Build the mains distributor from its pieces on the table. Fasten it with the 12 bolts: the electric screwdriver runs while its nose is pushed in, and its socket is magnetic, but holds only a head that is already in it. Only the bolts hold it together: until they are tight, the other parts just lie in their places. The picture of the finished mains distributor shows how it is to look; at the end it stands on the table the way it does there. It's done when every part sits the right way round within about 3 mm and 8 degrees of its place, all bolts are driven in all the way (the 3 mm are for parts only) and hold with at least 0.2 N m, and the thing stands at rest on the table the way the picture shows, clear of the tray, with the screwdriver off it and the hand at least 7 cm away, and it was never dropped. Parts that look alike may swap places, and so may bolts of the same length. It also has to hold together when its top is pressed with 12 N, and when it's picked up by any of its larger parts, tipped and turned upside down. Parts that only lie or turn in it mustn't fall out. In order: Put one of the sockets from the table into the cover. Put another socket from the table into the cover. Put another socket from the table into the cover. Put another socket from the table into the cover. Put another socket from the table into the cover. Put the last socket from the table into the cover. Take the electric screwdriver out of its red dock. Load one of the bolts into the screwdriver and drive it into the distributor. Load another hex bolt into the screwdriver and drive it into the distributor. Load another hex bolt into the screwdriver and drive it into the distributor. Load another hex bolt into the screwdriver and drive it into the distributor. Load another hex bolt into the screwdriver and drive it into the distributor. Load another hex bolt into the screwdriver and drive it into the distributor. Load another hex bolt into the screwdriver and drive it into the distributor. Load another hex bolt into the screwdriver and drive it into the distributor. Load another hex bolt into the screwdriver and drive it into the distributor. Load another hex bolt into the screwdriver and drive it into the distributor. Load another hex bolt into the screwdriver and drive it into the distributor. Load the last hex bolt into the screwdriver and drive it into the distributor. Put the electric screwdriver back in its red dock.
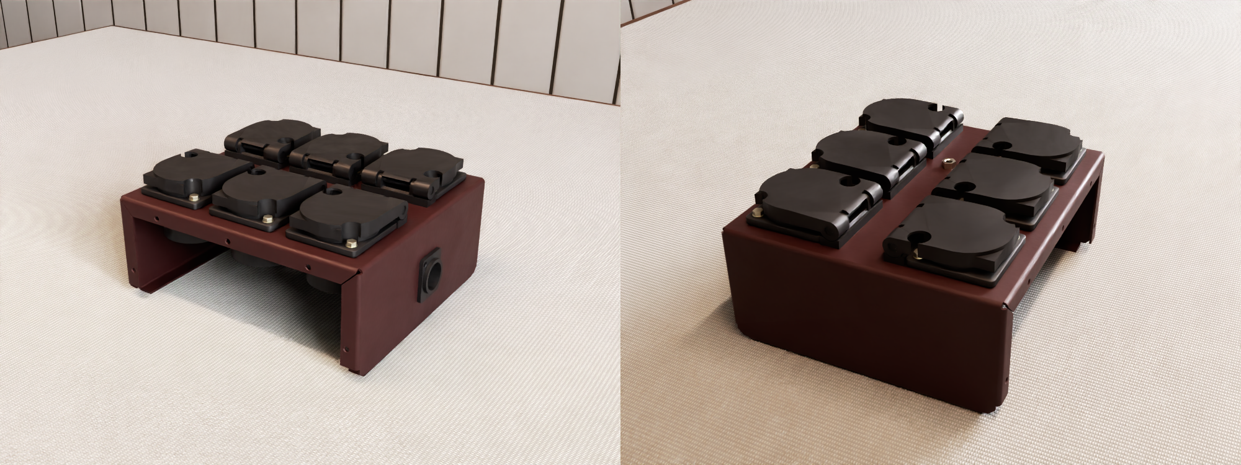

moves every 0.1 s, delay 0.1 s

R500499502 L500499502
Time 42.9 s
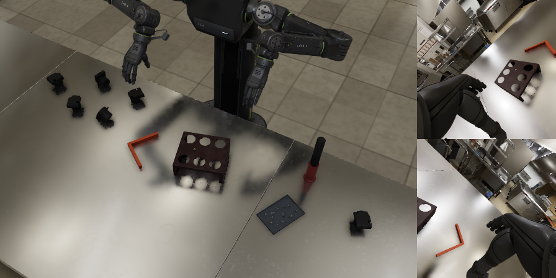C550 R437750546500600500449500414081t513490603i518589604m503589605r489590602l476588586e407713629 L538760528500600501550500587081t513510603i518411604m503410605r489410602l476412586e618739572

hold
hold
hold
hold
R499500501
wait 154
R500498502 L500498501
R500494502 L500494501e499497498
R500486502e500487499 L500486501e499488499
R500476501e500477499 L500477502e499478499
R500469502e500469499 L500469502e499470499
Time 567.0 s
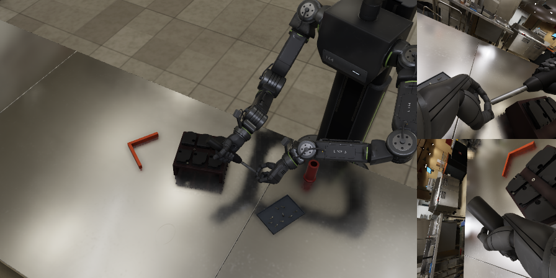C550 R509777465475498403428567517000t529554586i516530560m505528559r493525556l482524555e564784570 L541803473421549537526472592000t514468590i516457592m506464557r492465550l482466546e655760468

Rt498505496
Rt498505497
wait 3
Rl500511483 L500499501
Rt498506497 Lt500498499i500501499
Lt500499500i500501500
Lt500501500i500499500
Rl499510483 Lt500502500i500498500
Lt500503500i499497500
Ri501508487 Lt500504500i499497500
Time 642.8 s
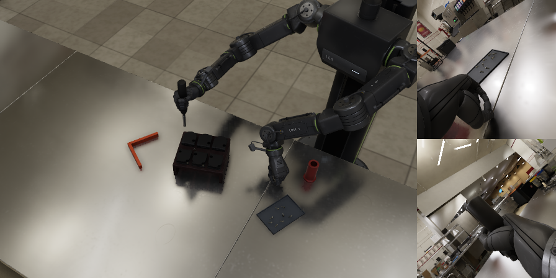C550 R478754507509493401401487492000t529553586i516530560m505528559r493525556l482524554e537773614 L560828479492600497459500591000t515466590i516456591m505463557r492465551l482467546e616743489

hold
Lt500499500i500501500
Lt500501500i500499500
hold
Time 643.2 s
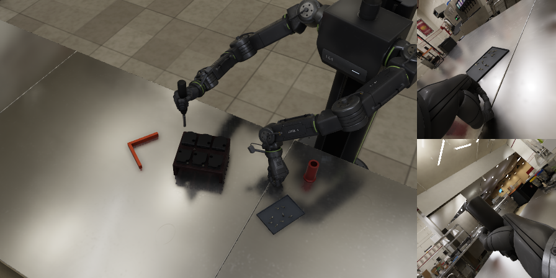C550 R478754507509493401401487492000t529553586i516530560m505528559r493525556l482524554e537773614 L560830480492600497457500590000t515466590i516456592m505463557r492465551l482467546e615744490

Lt500503500i500498500
Ri502508488 Lt500505500i499494500m500500502r500500502l500500501
Lm500501503l500501503
Lm500500504
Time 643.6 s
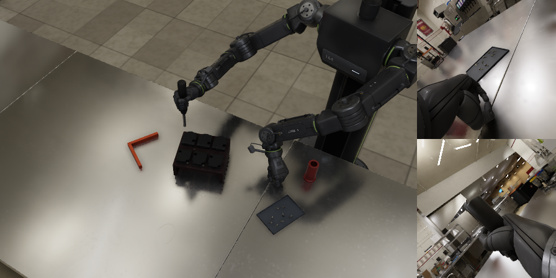C550 R478754507509493401401487492000t529553586i517530560m505528559r493525556l482524554e537773614 L560830480492600497457500590000t515469590i516453592m505463557r492465551l482467546e615744490

Lm500500503r500500502
Rt499502499 Ll500500501
Rm499509489 Lm500500501l500500501
Lm500500501r500500501
hold
Lr500501501
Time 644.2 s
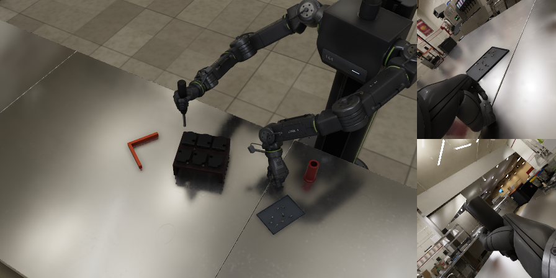C550 R478754507509493401401487492000t530553586i517530560m504528559r493525556l482524554e537773614 L560830480492600497457500590003t515472590i515449592m505464562r492466555l482468550e615744490

hold
Ri501508487m500509489
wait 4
L502496500
L503490501e498490499
L506488502t500499499i500501499
L510490504t500498499i500503499m500500498r500500498l500499499
L511495504l500500498
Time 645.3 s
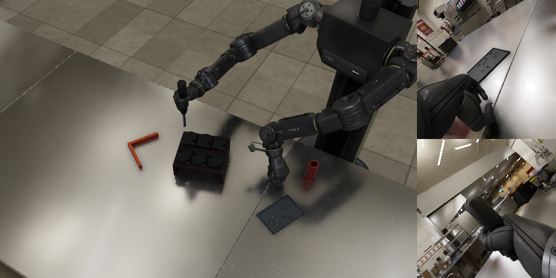C550 R478754507509493401401487492000t530553586i517530560m504528559r493525556l482524554e537774614 L560828480492600496457500590003t515472590i515449591m505464562r492466555l482468550e615742489

Lm500500497r500500497
L505499501t500499500i500501500l500500498
Lt500499500m500500498r500499498
Ri501508488 Lt500501501i500499501m500500502r500500503l500500501
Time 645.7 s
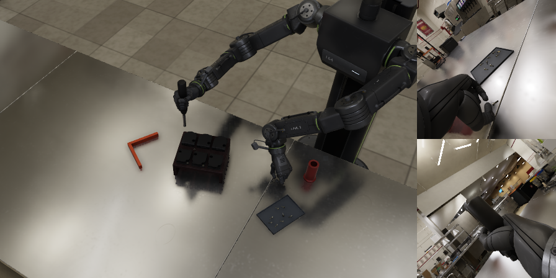C550 R478754507509493401401487492000t530553586i517530560m504528559r493525556l482524554e537774614 L563827481492600497457500590000t515470589i515452591m506464559r492466552l482467547e616740488

Lt500501501m500501503
hold
Lm500500502l500500501
Lm500499501l501500502
hold
Rm500509489 Ll500500501
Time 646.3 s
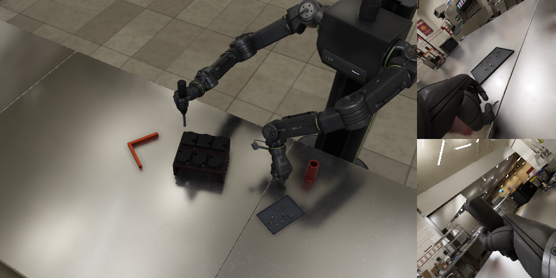C550 R478754507509493401401487492000t530553586i517530560m504528559r493525556l482524554e537774614 L563827481492600497457500590001t515471590i515451592m506464562r492466555l482467550e616740488

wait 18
L499500499
L495502498500499500500
L493504498
L493505498500498500500
L496506499
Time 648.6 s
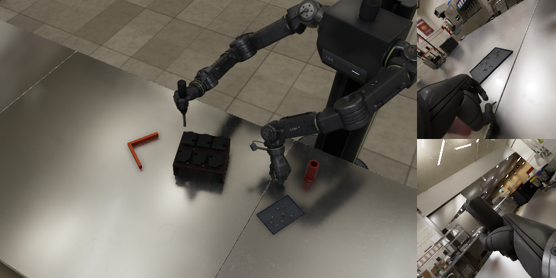C550 R478754507509493401401487492000t530553586i517530560m505528559r493525556l482524554e537774614 L561827480493600497457500590001t515471590i515451592m506464562r492466555l482467550e615741489

L499507500
L501505500
L501504500
hold
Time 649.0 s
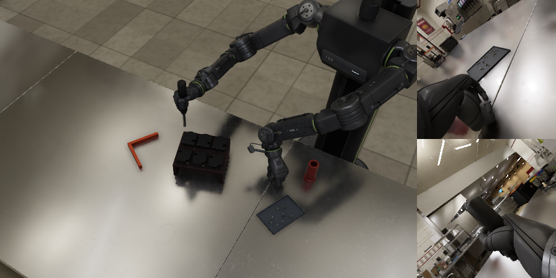C550 R478754507509493401401487492000t530553586i517530560m505528559r493525556l482524554e537774614 L560830480493600496455500589001t515471590i515451592m506464562r492466555l482467550e614744491

L501502501
hold
hold
hold
hold
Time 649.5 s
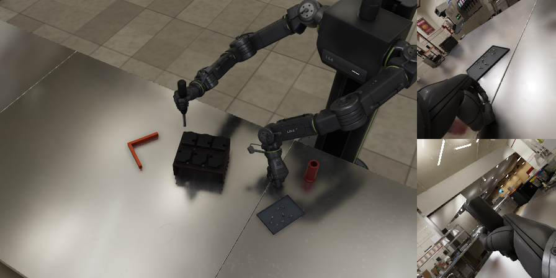C550 R478754507509493401401487492000t530553586i517530560m505528559r493525556l482524554e537774614 L560831480493600496455500590001t515470590i515451591m506464562r492466555l482467550e614745491

hold
hold
Li499500500
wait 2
L502500500t499500501
L502500499t500499501i500501501
Lt500496500i501504500
Li501505500
Lt500496500i501505500
Lt500497500i500504500
Lt500501500i499500500
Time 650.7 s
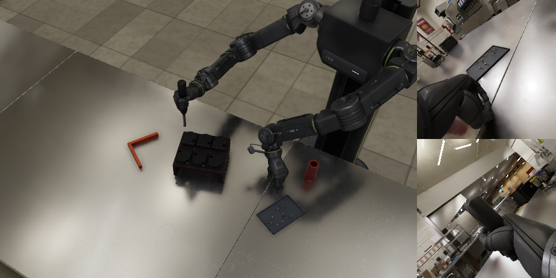C550 R478754507509493401401487492000t530553586i517530560m505528559r493525556l482524554e537774614 L560831480493600496455500590000t515467590i516455591m506464562r492466555l482467550e614745491

Lt500498498i500502498m500500499r500500499l500500499
Lt501497498i501503498m500500498r500500498l501500498
Lm500500497r500500497
Ll501500498
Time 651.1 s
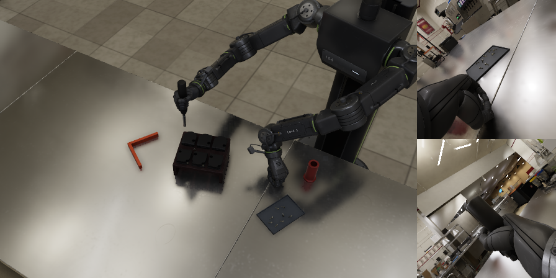C550 R478754507509493401401487492000t530553586i517530560m505528559r493525556l482524554e537774614 L560831480493600496455500590000t515467590i516456591m506464561r492466554l482467549e614745491

Lt500497499m500500497r500500498l500500498
Lr500499498
Ri500508487m500509490 Lm500500498l500499499
L501499500m500500498r500499498l500499499
L501497500l500499498
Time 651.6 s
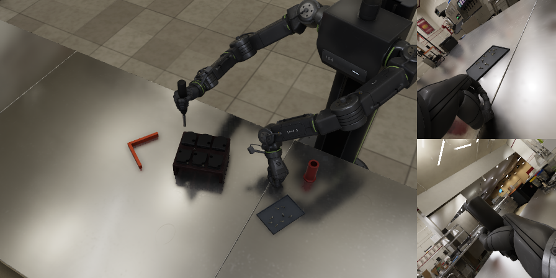C550 R478754507509493401401487492000t530553586i516530560m505529560r493525556l482524554e537774614 L560831480493600496455500590000t515466590i516456591m506464557r492465551l482467546e614745491

L501495500t500498499m500499498r500499498
Rt499503499 L502494500
Ri501508487 L502493501i500502499
L502494501m500500501r500500501
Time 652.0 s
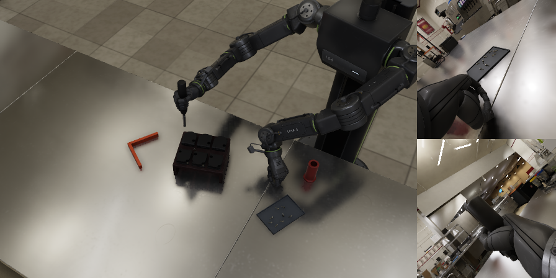C550 R478754507509493401401487492000t529553586i516530560m505529560r493525556l482524554e537774614 L560829480493600496455500590000t515466590i516456591m506463555r492465549l482466545e614744491

Rt499504498 Lt500499499l500500501
Lt500498499
hold
Ri502508487m499509489 Lm500500501
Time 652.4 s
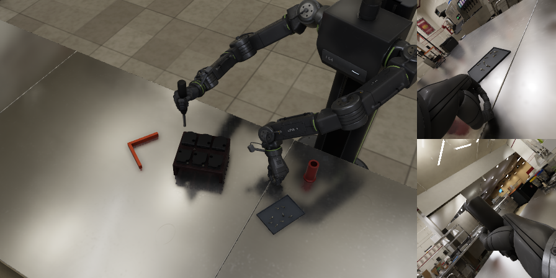C550 R478754507509493401401487492000t529554586i516530560m505529560r493525556l482524554e537774614 L560828480493600496456500590000t515467590i516456591m506463556r492465550l482466545e615743490

Rt498504497
hold
Rt499502499m500509489 Lr500501501
hold
Rt499501500
hold
Rt499502499 Lt500499500
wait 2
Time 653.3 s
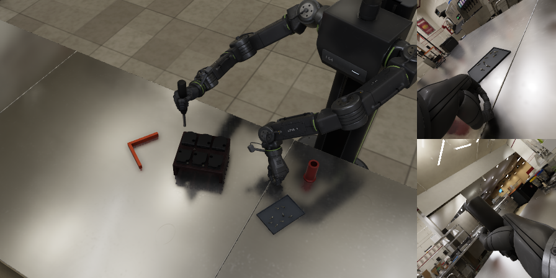C550 R478754507509493401401487492000t530553587i517530560m504529560r493525556l482524554e537774614 L560828480493600496455500590000t515467590i516456591m506463557r492466551l482466546e615743490

hold
hold
hold
hold
hold
hold
hold
hold
Rm500509488
Ri501508488
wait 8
L501498500500502500500
L501499499
L501503499
Rm500509489 L502506500
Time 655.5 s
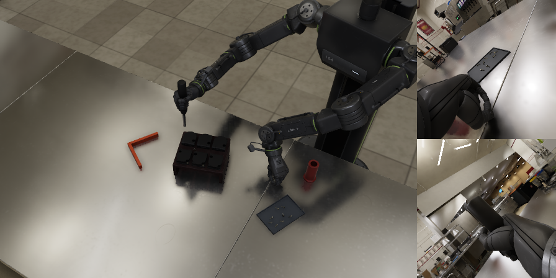C550 R478754507509493401401487492000t530553587i516530560m505528559r493525556l482524554e537774614 L560828480493600497457500590000t515467590i516456591m506463557r492466551l482466546e615743490

hold
Li500501499
Rr498512488 Lt500499500i500501500
Lt500501500i500499500
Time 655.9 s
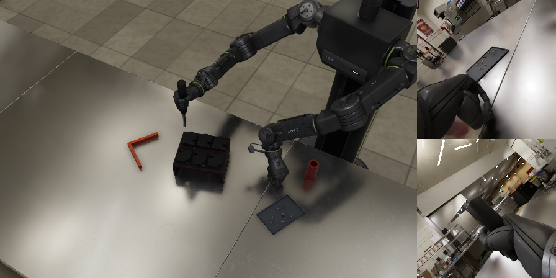C550 R478754507509493401401487492000t530553587i516530560m505528559r493525556l482524554e537774614 L560830480493600497457500590000t515467590i516456591m506463557r492466551l482466546e615744490

Lt500502500i500498500
Lt500503500i500497500
Lt500504500i499495500m500500502r500500502l500500501
Lm500501504r500501502l500501502
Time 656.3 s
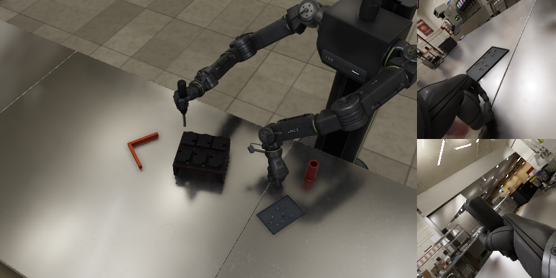C550 R478754507509493401401487492000t530553587i516530560m505528559r492525557l482524554e537774614 L560830480493600497457500590000t514468590i516454591m506463557r492466551l482466546e615744490

Rr499512487 Li499497500m500501504r500501502l501501502
Lt500501500m500500502r500500503l500501503
Lm500500502r500500502l500500501
Ll500500501
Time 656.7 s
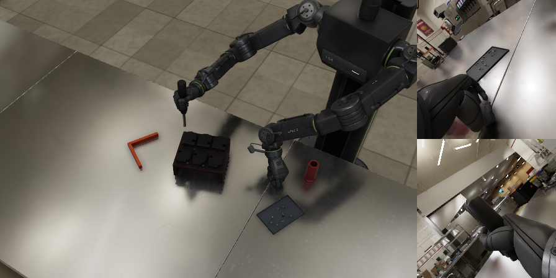C550 R478754507509493401401487492000t530553587i516530560m505528559r493525556l482524554e537774614 L560830480493600497457500590002t514471590i515449592m506463561r492466554l482467549e615744490

Ll500500501
hold
hold
Lr500500501
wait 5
Ri501508487r498512486
hold
L502496500
L504491501
Rt499503498 L507489503t500499499i500502499r500500499e501487496
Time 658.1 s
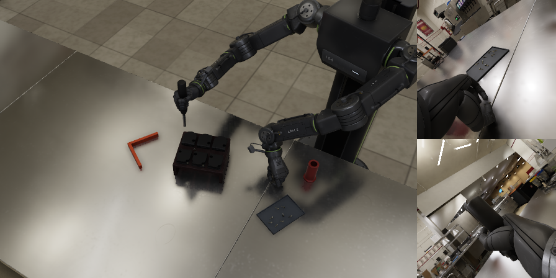C550 R478754507509493401401487492000t530553587i516530560m505528559r492525556l482524554e537774614 L560830480493600497457500590003t514472590i515449592m506464562r492466556l482467550e615744490

Rr499512487 L510490505t500498499i500503499m500500498r500500498l500500499
L510494504r500500497l501500498
Rt498504498 L507497503500500500500t500498500m500500497
Rm499509489 Lt500500501i500499501m499500502r500500502l500500501
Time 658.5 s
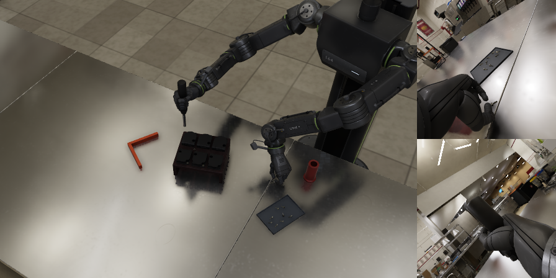C550 R478754507509493401401487492000t530553586i516530560m505528559r493525556l482524554e537774614 L562827481492600496457500590000t514470589i515452591m506464560r492466553l482467548e615740489

Lm499500502r500500502
Rt498504497 L502499500
Lm500500501
Rm500509489
Rt499502499
Rt500501500
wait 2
